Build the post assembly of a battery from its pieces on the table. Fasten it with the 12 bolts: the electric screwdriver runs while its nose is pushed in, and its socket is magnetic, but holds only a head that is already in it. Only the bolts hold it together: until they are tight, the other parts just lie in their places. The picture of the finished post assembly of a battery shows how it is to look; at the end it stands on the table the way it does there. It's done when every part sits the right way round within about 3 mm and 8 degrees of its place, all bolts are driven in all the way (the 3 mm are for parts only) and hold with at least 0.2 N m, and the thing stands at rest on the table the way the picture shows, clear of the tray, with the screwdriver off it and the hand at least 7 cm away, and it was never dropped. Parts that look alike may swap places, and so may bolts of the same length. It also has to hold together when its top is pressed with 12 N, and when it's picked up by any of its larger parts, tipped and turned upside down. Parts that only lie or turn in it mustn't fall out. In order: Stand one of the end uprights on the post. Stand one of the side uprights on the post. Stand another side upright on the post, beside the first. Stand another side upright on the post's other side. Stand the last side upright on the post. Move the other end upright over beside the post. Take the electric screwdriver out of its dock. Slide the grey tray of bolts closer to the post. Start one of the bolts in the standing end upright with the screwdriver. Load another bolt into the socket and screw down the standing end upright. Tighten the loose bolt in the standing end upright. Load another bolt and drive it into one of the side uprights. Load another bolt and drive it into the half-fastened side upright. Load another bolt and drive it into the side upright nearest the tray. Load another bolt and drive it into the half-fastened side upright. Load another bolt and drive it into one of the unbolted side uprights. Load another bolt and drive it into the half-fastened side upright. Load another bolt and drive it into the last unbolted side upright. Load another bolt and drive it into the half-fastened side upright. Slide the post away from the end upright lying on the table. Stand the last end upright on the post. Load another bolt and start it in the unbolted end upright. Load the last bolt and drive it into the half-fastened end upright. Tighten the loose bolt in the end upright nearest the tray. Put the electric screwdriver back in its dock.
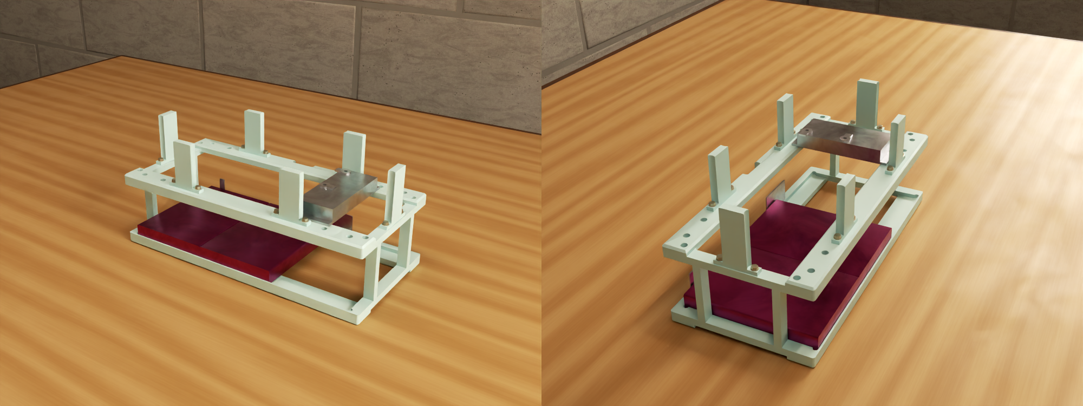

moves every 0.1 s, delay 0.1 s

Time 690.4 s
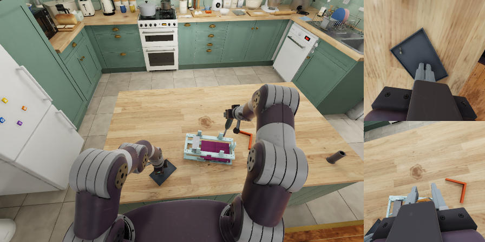C550 R569670403493577564600502508035e562573322 L471736342507600500512499401005e461619306

hold
hold
hold
hold
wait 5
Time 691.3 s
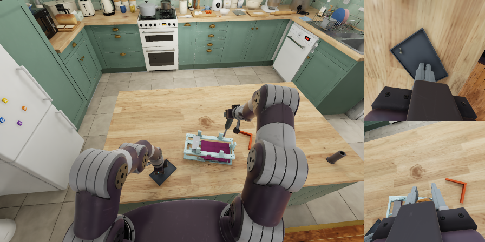C550 R569670403493577564600502508035e562573322 L471736342507600500512499401005e461619306

hold
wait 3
L498500498500501500500
L498501498
L498502498500501500500
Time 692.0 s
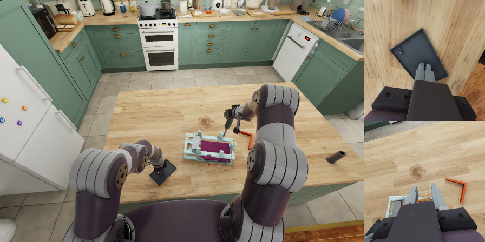C550 R569670403493577564600502508035e562573322 L471736342507600500512499401005e461619306

L499503499
L499503499
L499503499
L499502499
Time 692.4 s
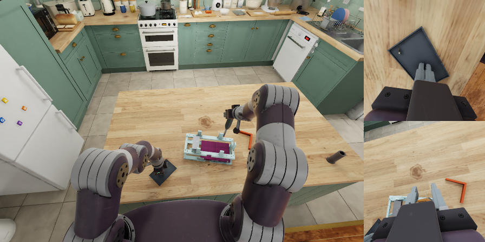C550 R569670403493577564600502508035e562573322 L471737342507600500511499401005e461620306

L499501498
L499501498
hold
L499500499
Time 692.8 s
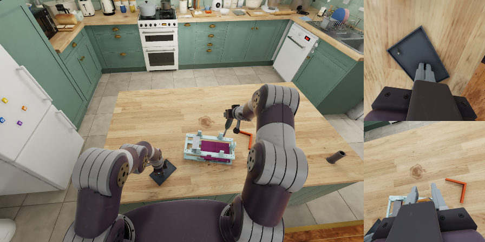C550 R569670403493577564600502508035e562573322 L470738341507600500511499401005e461621306

L499500500
L500501500
L499499499
hold
hold
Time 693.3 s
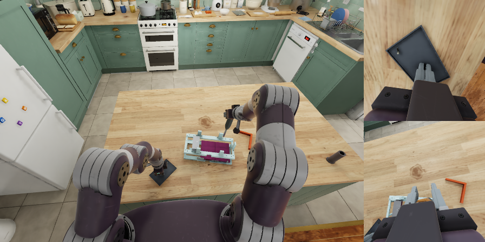C550 R569670403493577564600502508035e562573322 L470739341507600500511499401005e461621307

L500499499
hold
hold
hold
hold
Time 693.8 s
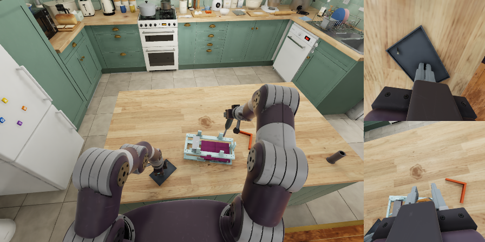C550 R569670403493577564600502508035e562573322 L470739341507600500511499401005e461621306

L500500499500500500494
hold
L499500499
hold
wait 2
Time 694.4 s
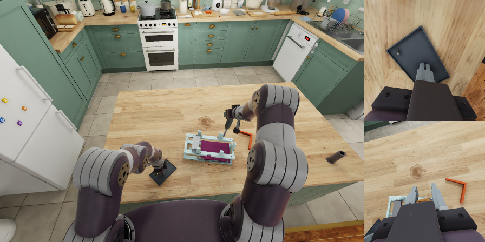C550 R569670403493577564600502508035e562573322 L470739342507600500511499401002e461621307

hold
hold
hold
hold
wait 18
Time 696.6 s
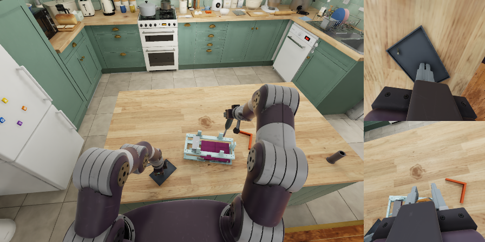C550 R569670403493577564600502508035e562573322 L470739341507600500511499401002e461621307

hold
hold
hold
hold
hold
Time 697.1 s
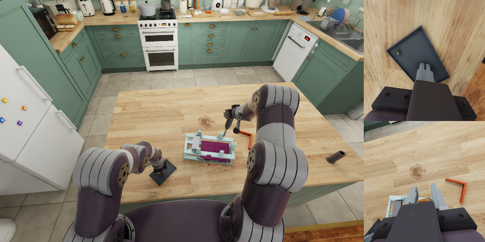C550 R569670403493577564600502508035e562573322 L470739341507600500511499401002e461621307

hold
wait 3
R498498498
R497499498
R497500499
